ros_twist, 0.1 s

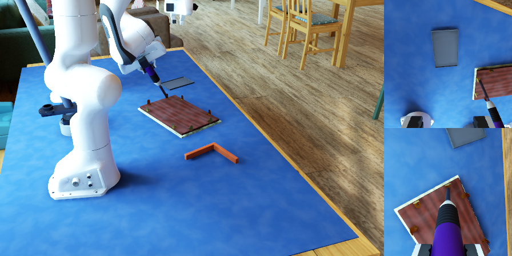R 332 82 191, 43 25 -87, 90 -11 41, 31. L 533 353 300, -10 -14 -98, 29 -95 11, 50. Camera 60 -1442 758, 25 84 -49, 96 -29 -2

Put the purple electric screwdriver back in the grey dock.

right_twist: {linear: {x: -0.021, y: 0.009, z: 0.063}, angular: {x: 0.09, y: -0.02, z: -0.08}}
right_gripper: {position: 0.000}
left_twist: {linear: {x: 0.000, y: -0.048, z: 0.001}, angular: {x: -0.16, y: -0.02, z: -0.70}}
left_gripper: {position: 0.050}
